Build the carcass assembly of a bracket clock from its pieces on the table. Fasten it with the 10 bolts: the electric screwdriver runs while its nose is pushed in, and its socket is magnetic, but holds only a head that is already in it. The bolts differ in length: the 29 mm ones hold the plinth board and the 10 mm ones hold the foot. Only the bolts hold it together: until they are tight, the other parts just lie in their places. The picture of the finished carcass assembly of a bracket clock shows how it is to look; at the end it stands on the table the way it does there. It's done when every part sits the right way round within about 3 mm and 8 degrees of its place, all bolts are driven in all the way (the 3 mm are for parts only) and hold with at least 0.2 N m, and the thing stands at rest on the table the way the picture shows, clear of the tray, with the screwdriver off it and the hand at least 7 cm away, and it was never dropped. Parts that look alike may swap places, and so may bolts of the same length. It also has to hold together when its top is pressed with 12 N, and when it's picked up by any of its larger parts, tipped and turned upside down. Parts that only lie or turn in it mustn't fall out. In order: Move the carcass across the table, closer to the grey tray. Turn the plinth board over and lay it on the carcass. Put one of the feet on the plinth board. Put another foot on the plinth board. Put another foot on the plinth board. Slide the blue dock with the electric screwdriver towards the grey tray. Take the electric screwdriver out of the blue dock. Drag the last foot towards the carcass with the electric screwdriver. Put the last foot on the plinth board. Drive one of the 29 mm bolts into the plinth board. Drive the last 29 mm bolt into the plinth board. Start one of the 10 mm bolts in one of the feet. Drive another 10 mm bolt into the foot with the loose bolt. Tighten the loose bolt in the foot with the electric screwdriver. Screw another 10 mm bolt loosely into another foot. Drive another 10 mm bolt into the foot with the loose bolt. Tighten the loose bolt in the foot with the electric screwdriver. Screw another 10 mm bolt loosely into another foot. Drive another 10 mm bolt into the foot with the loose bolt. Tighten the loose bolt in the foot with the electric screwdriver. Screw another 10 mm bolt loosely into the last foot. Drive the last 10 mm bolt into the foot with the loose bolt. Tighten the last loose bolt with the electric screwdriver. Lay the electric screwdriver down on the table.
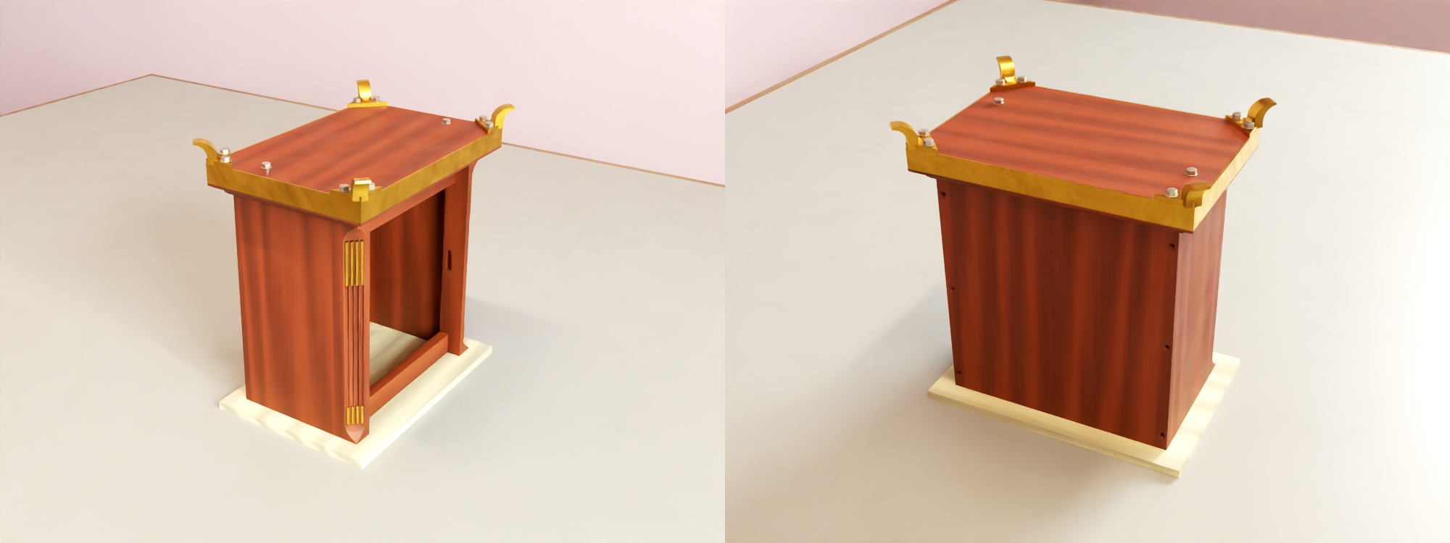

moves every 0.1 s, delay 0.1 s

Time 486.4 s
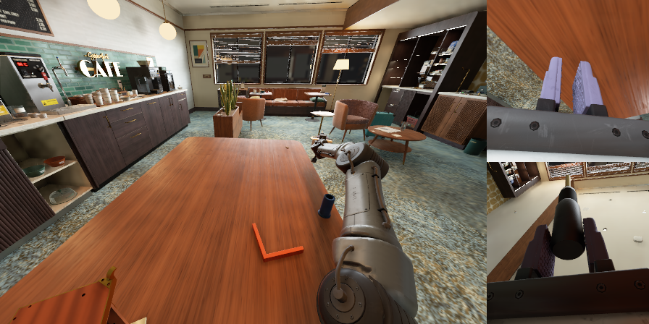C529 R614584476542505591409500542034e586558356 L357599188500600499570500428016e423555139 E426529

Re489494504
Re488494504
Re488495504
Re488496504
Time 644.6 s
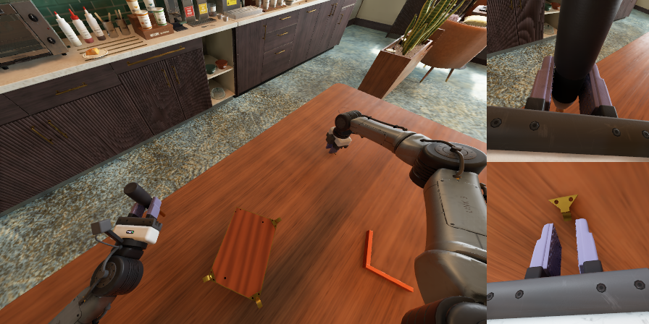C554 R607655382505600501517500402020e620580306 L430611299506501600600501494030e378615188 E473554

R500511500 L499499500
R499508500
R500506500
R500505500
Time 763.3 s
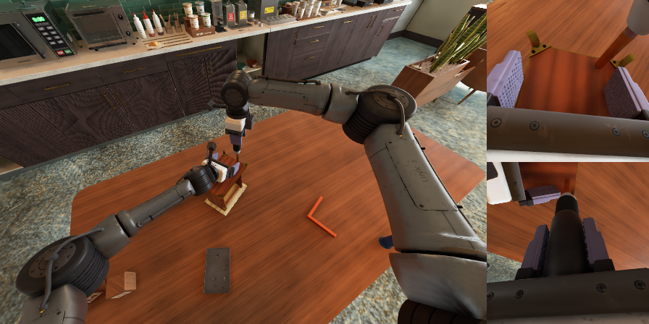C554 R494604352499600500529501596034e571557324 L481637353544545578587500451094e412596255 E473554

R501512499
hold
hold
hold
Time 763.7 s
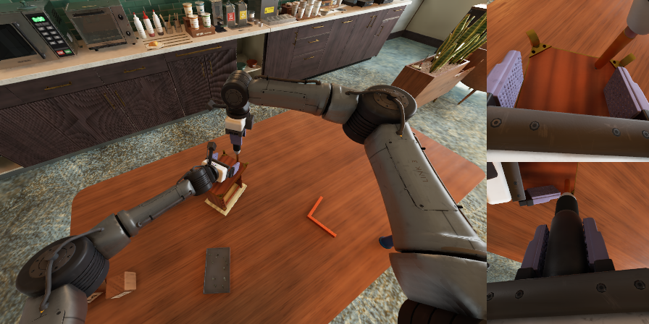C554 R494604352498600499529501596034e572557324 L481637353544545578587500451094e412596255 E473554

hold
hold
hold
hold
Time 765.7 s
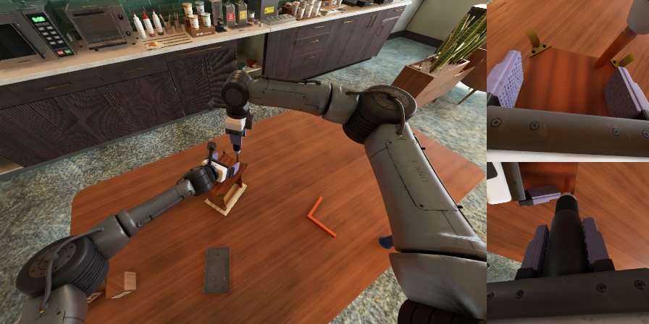C554 R494604352498600499529501596034e572557324 L481637353544545578587500451094e412596255 E473554

hold
R500510499
R500506498
R500503498
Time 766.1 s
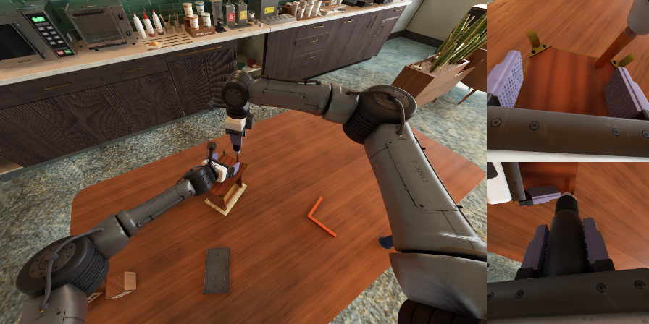C554 R494604352498600499529501596034e572557324 L481637353544545578587500451094e412596255 E473554

R500499499
R501495499
R500493499
R500487500
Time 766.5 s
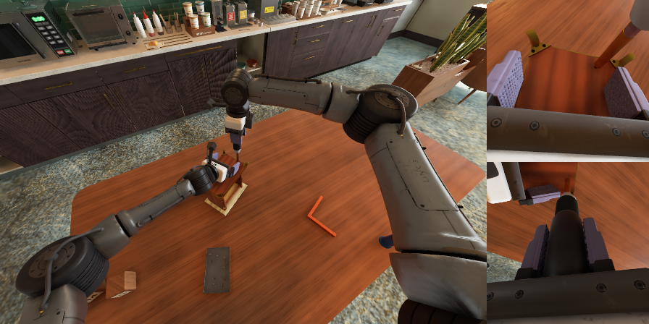C554 R494603352499600500529500596034e572556324 L481637353544545578587500451094e412595255 E473554

R500481501
R500479500
R499481499
R500488499
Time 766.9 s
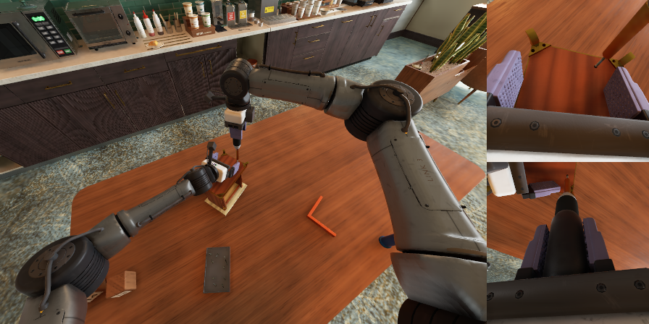C554 R494596352499600500529500596034e571553324 L481637353544545578587500451094e411595255 E473554

R500494500
hold
hold
hold
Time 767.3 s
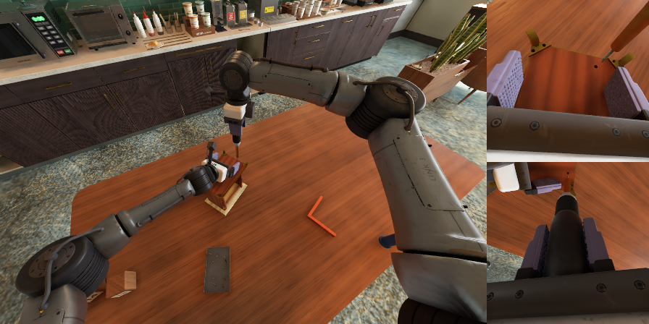C554 R494593352499600500529500596034e571552324 L481637353544545578587500451094e411595255 E473554

hold
hold
hold
hold
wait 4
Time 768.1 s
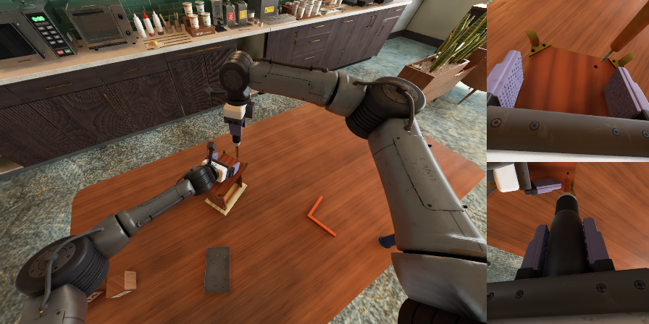C554 R494593352499600500529500596034e571552324 L481637353544545578587500451094e412595255 E473554

hold
hold
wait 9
R500502500
R500506500e500499500
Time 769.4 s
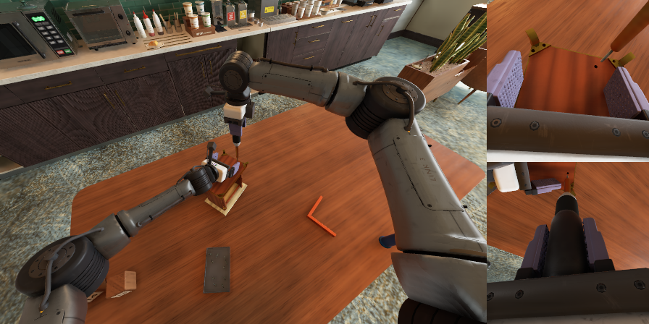C554 R494593352499600500529500596034e571552324 L481637353544545578587500451094e412595255 E473554

R500509500
R500508500
R501508500
R500505500
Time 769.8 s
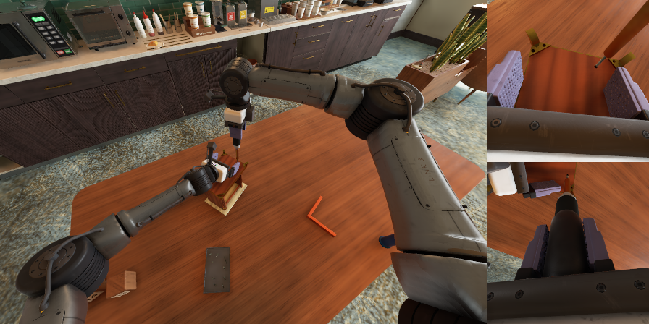C554 R494597352499600500529500596034e571553324 L481637353544545578587500451094e412595255 E473554

R500503500
R499502500
R500502500
R500501499
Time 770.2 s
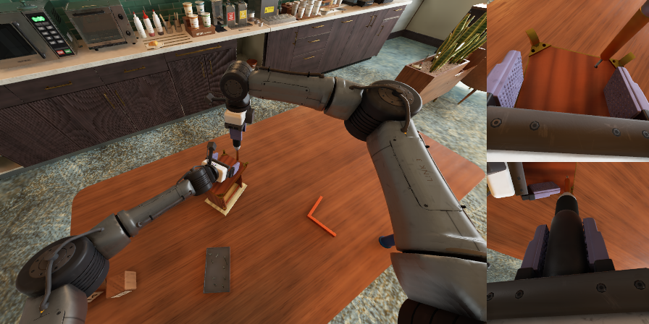C554 R494598352499600500529500596034e571554324 L481637353544545578587500451094e412596255 E473554

hold
hold
R500499500
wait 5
R500501500
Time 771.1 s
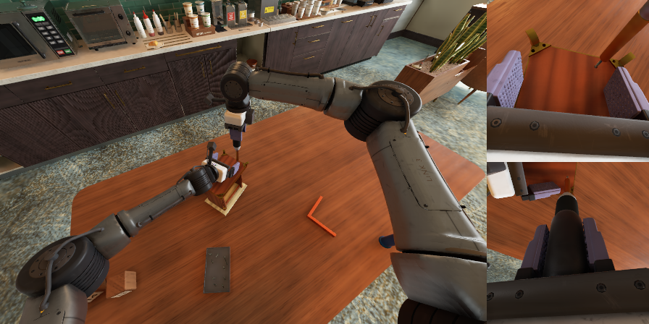C554 R494599352499600500529500596034e571554324 L481637353544545578587500451094e412596255 E473554

R500505500
R500509500
R500509499
R500507499
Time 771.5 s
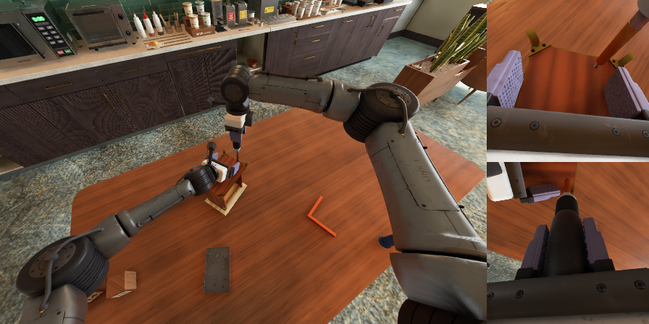C554 R494601352499600500529500596034e571555324 L481637353544545578587500451094e412596255 E473554

R501505500
R501505500
R501505500
R500506499
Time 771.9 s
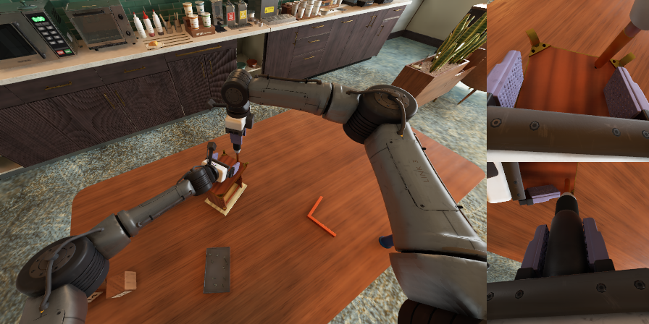C554 R494603352498600500529501596034e572556324 L481637353544545578587500451094e412596255 E473554

R500506500
hold
hold
R500505499
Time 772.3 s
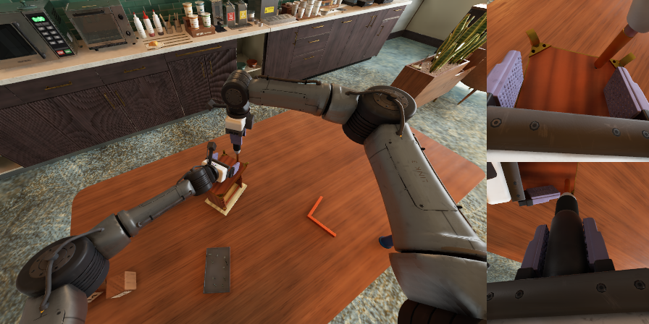C554 R494604352498600500529501596034e572557324 L481637353544545578587500451094e412596255 E473554

hold
hold
R501505499
hold
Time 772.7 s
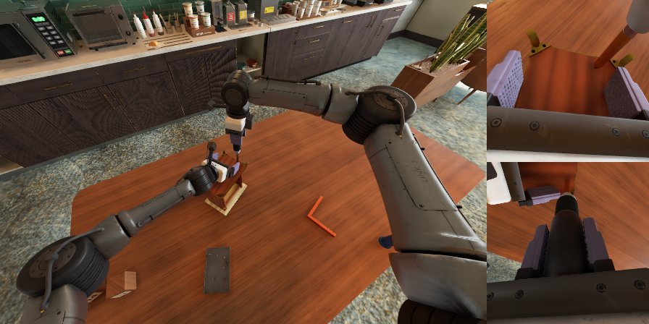C554 R494604352499600500529501596034e572557324 L481637353544545578587500451094e412596255 E473554

hold
hold
hold
hold
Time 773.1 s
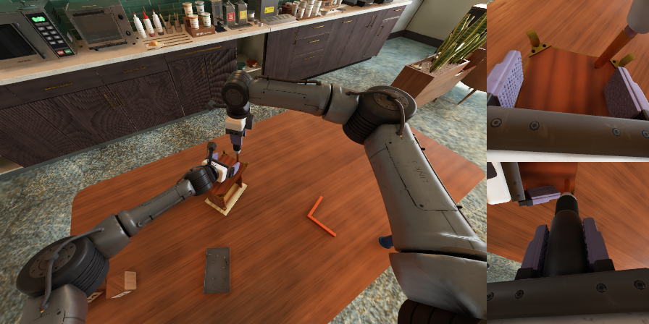C554 R494604352498600500529501596034e572557324 L481637353544545578587500451094e412596255 E473554

R501506499
hold
hold
R500506499
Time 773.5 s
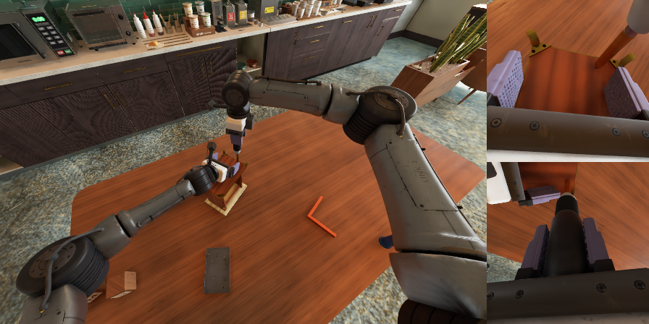C554 R494604352498600500529501596034e572557324 L481637353544545578587500451094e412596255 E473554

hold
hold
hold
R500507499
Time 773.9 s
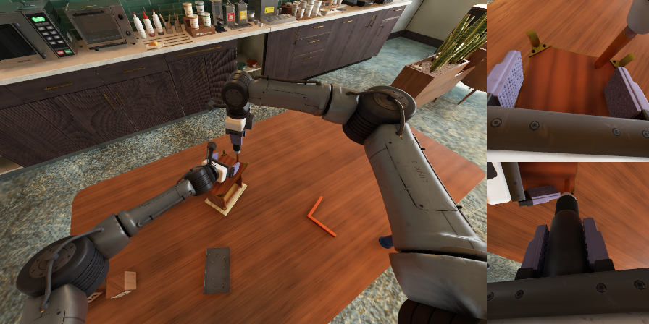C554 R494604352498600500529501596034e572557324 L481637353544545578587500451094e412596255 E473554

hold
hold
hold
hold
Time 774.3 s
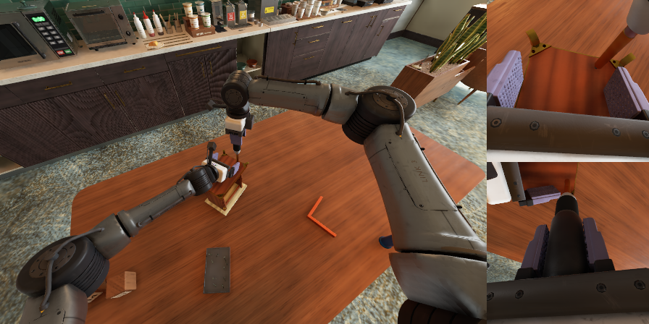C554 R494604352499600500529501596034e572557324 L481637353544545578587500451094e412596255 E473554

R501508499
hold
hold
R500508499
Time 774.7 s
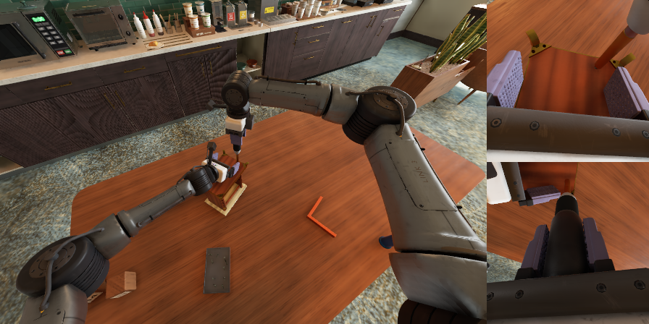C554 R494604352498600499529501596034e572557324 L481637353544545578587500451094e412596255 E473554

hold
hold
hold
hold
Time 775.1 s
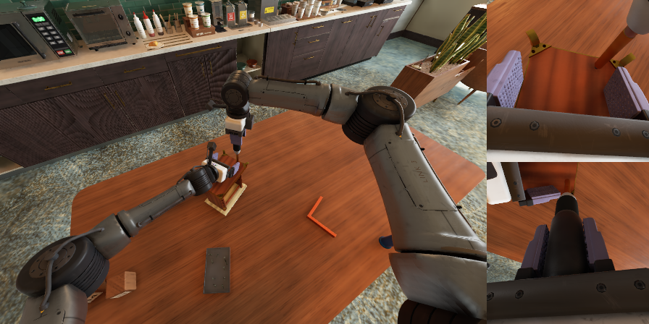C554 R494604352499600499529501596034e572557324 L481637353544545578587500451094e412596255 E473554

hold
R501509499
hold
hold
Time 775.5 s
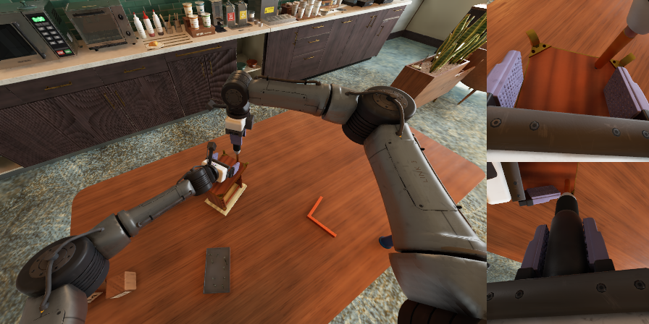C554 R494604352498600499529501596034e572557324 L481637353544545578587500451094e412596255 E473554

hold
hold
hold
hold
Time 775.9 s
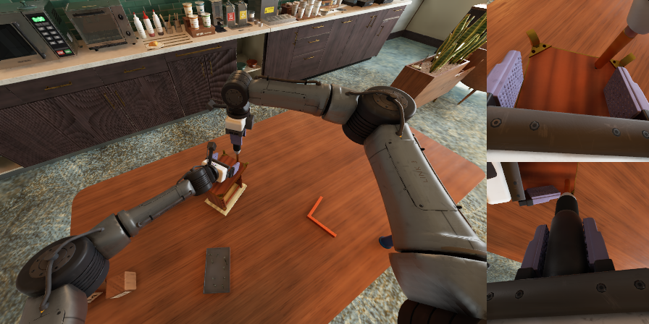C554 R494604352498600499529501596034e572557324 L481637353544545578587500451094e412596255 E473554

R500510499
hold
hold
hold
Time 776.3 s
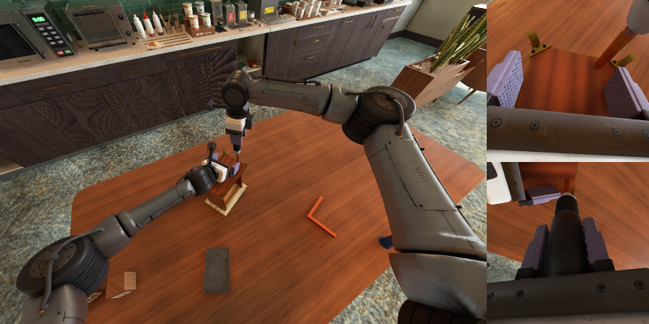C554 R494604352499600499529501596034e572557324 L481637353544545578587500451094e412596255 E473554

hold
hold
hold
hold
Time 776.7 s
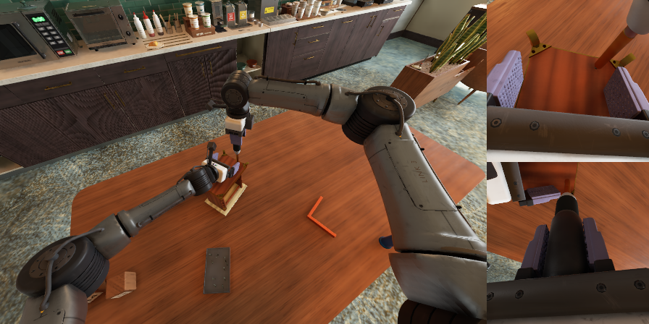C554 R494604352499600499529501596034e572557324 L481637353544545578587500451094e412596255 E473554

R501511499
hold
hold
hold
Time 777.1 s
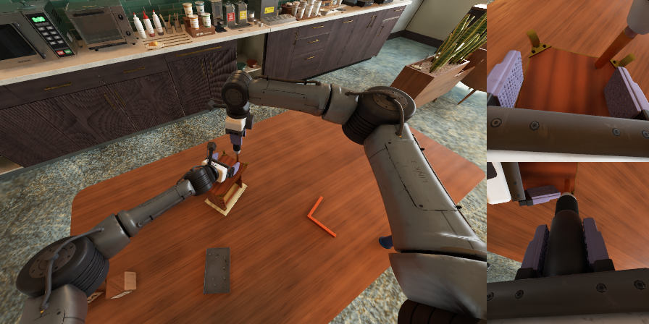C554 R494604352498600499529501596034e572557324 L481637353544545578587500451094e412596255 E473554

hold
hold
hold
hold
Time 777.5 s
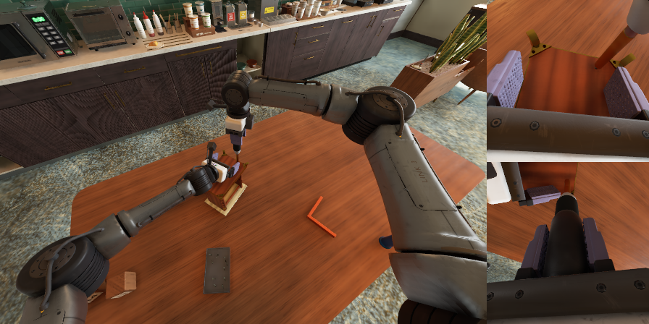C554 R494604352498600499529501596034e572557324 L481637353544545578587500451094e412596255 E473554

hold
hold
hold
hold
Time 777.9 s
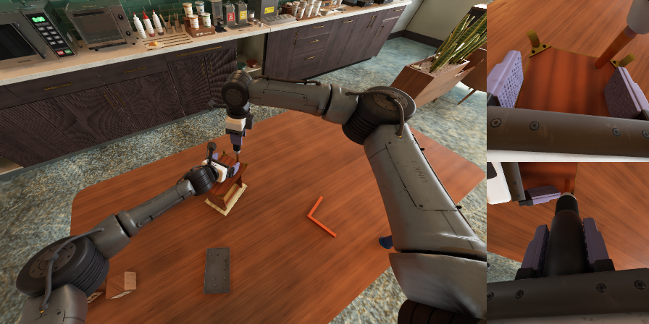C554 R494604352498600499529501596034e572557324 L481637353544545578587500451094e412596255 E473554

hold
hold
hold
hold
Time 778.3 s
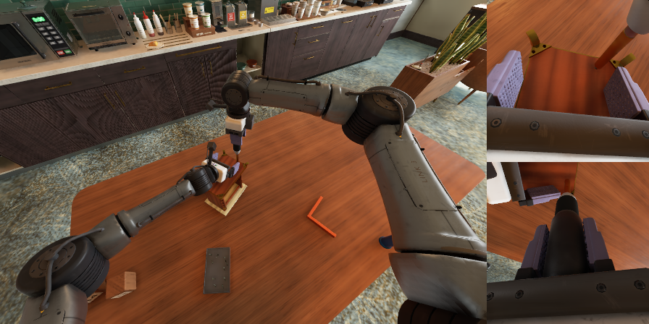C554 R494604352498600499529501596034e572557324 L481637353544545578587500451094e412596255 E473554

R501512498
hold
hold
hold
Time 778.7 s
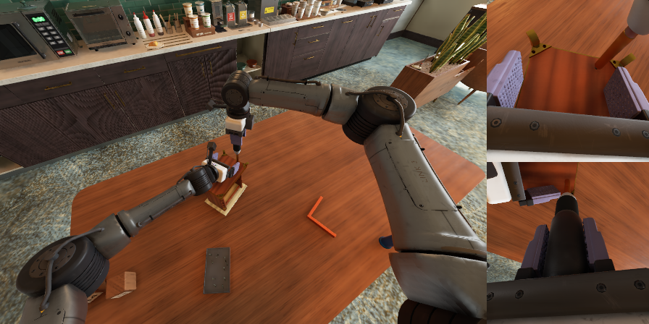C554 R494604352498600499529501596034e572557324 L481637353544545578587500451094e412596255 E473554

R500512499
hold
hold
hold
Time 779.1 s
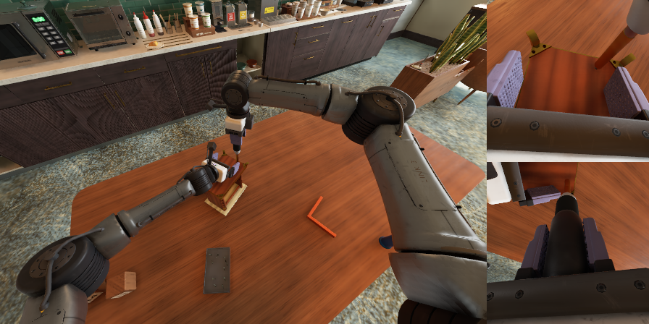C554 R494604352498600499529501596034e572557324 L481637353544545578587500451094e412596255 E473554

hold
hold
hold
hold
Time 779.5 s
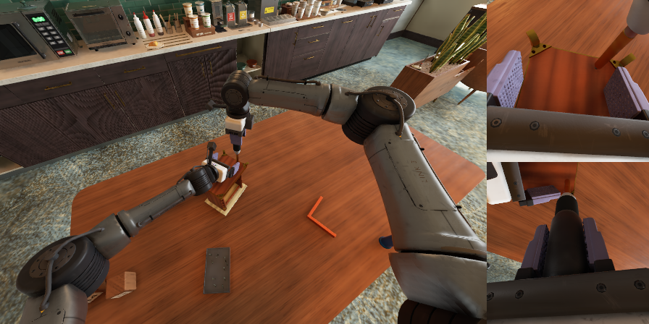C554 R494604352499600499529501596034e572557324 L481637353544545578587500451094e412596255 E473554

hold
hold
hold
hold
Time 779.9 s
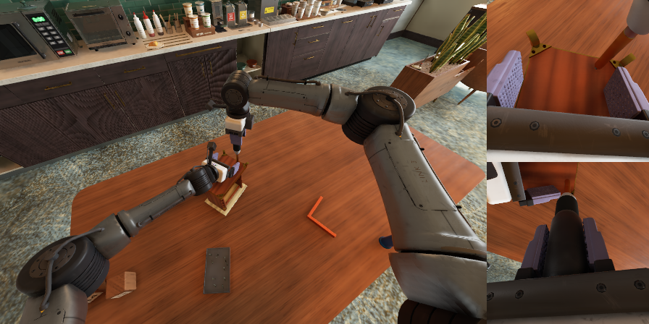C554 R494604352499600499529501596034e572557324 L481637353544545578587500451094e412596255 E473554

hold
hold
hold
hold
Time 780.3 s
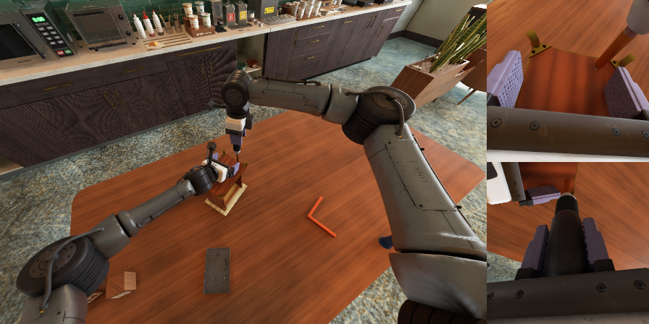C554 R494604352499600499529501596034e572557324 L481637353544545578587500451094e412596255 E473554

hold
hold
hold
hold
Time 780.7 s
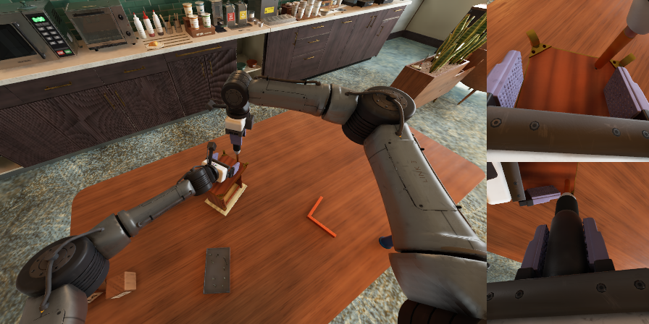C554 R494604352498600499529501596034e572557324 L481637353544545578587500451094e412596255 E473554

hold
hold
R501508498
R501505498
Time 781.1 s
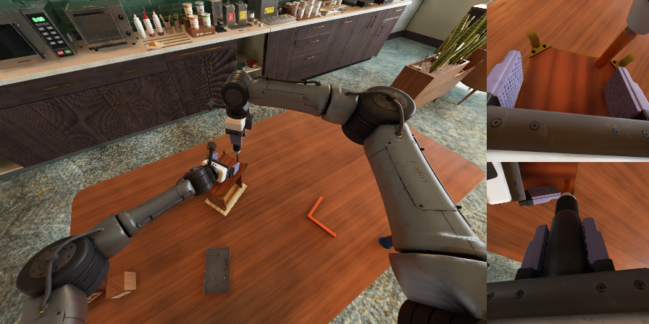C554 R494604352499600499529501596034e572557324 L481637353544545578587500451094e412596255 E473554

R501501499
R500497499
R500495499
R500491499
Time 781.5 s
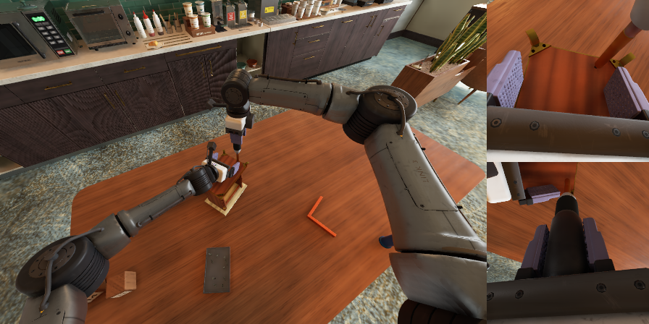C554 R494603352499600500529500596034e572557324 L481637353544545578587500451094e412595255 E473554

R500484500e499489499
R500480501
R500480501
R500483500
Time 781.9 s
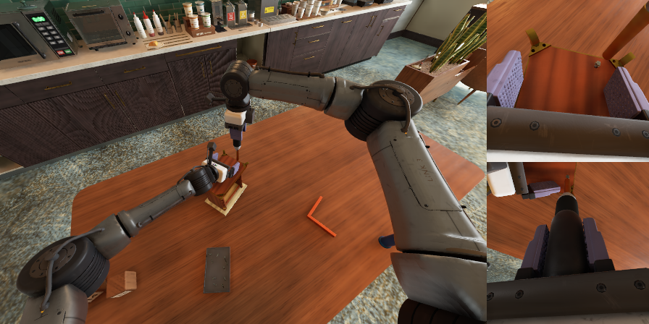C554 R494597352499600500529500596034e572554324 L481637353544545578587500451094e412596255 E473554

R500490499
hold
hold
hold
hold
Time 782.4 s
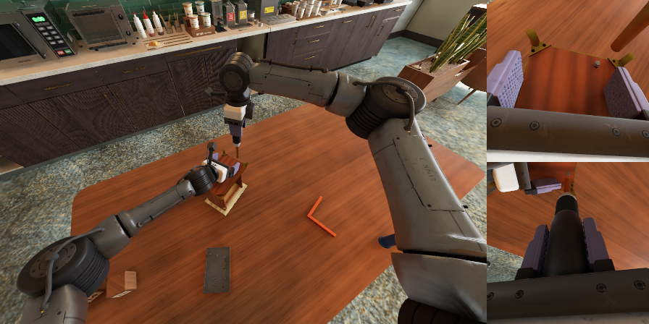C554 R494593352499600500529500596034e571552324 L481637353544545578587500451094e412596255 E473554

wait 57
R500501500
R500508500
R499514501
R500516501
R500514500
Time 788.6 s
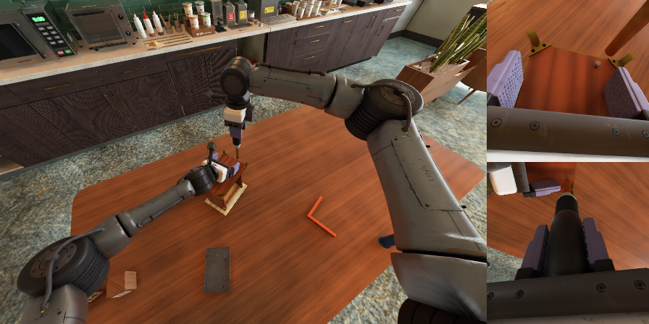C554 R494597352499600500529500596034e571554324 L481637353544545578587500451094e412596255 E473554

R500508500
R500502500
hold
hold
